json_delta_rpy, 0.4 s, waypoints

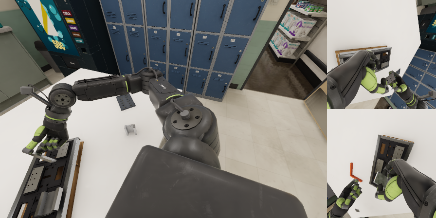R 504 -90 184, 0 96 -29, 42 -26 -87, 18, tips 16 25 107, 17 71 108, 6 45 63, -10 43 56, -22 41 51. L 526 26 203, 0 -100 0, -50 0 87, 29, tips 16 -17 107, 16 -77 108, 6 -44 74, -10 -41 66, -21 -39 60. Base. Head -70 46. Camera 50 -76 576, 23 -65 -72, -94 -34 0

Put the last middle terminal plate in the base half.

{"right": {"position": {"x": 31.3, "y": 79.8, "z": 23.3}, "rotation": {"roll": 14.3, "pitch": -4.7, "yaw": -0.2}, "grip": 0.03, "thumb": {"thumb_x": 2.0, "thumb_y": 19.7, "thumb_z": -8.3}, "index": {"index_x": 3.3, "index_y": -20.0, "index_z": -10.0}, "middle": {"middle_x": 0.0, "middle_y": 0.0, "middle_z": -0.1}, "ring": {"ring_x": -0.2, "ring_y": 0.3, "ring_z": -0.2}, "little": {"little_x": 0.6, "little_y": -0.2, "little_z": 0.4}}, "left": {"position": {"x": -0.1, "y": 0.3, "z": 0.1}, "thumb": {"thumb_x": -0.1, "thumb_y": 0.1, "thumb_z": -0.3}, "index": {"index_x": 0.0, "index_y": 0.1, "index_z": -0.3}, "middle": {"middle_x": 0.5, "middle_y": 0.0, "middle_z": 0.1}, "ring": {"ring_x": 0.0, "ring_y": 0.0, "ring_z": 0.1}, "little": {"little_x": 0.1, "little_y": 0.0, "little_z": 0.2}}, "base": {"forward": 0.0, "left": -0.2, "turn_left": 0.0}}
